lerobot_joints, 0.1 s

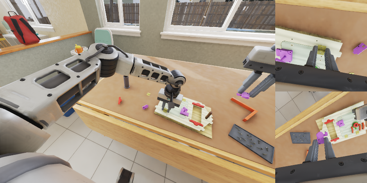R joints 110 49 -90 98 -75 103 -111, 441 -229 281, 0 0 -100, 32 95 0, 17. L joints 93 4 -112 72 -81 69 -124, 478 -16 47, 1 0 -100, 17 99 0, 21. Torso joints 354. Base. Head 20 42. Camera 119 28 474, 70 25 -67, 34 -94 0
{"right_j1.pos": 109.7, "right_j2.pos": 48.7, "right_j3.pos": -89.6, "right_j4.pos": 97.5, "right_j5.pos": -74.7, "right_j6.pos": 103.2, "right_j7.pos": -110.8, "right_grip.pos": 15, "left_j1.pos": 92.5, "left_j2.pos": 4.1, "left_j3.pos": -112.5, "left_j4.pos": 72.3, "left_j5.pos": -80.8, "left_j6.pos": 69.4, "left_j7.pos": -123.7, "left_grip.pos": 19, "t1.pos": 353.6, "forward.pos": 0.0, "left.pos": 0.0, "turn_left.pos": 0.0, "pan.pos": 19.6, "tilt.pos": 41.9}

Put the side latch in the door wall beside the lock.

{"right_j1.pos": 109.7, "right_j2.pos": 48.7, "right_j3.pos": -89.6, "right_j4.pos": 97.5, "right_j5.pos": -74.7, "right_j6.pos": 103.2, "right_j7.pos": -110.8, "right_grip.pos": 0, "left_j1.pos": 92.3, "left_j2.pos": 4.0, "left_j3.pos": -112.6, "left_j4.pos": 72.2, "left_j5.pos": -80.9, "left_j6.pos": 69.3, "left_j7.pos": -123.8, "left_grip.pos": 14, "t1.pos": 353.6, "forward.pos": 0.0, "left.pos": 0.0, "turn_left.pos": 0.0, "pan.pos": 19.6, "tilt.pos": 41.9}
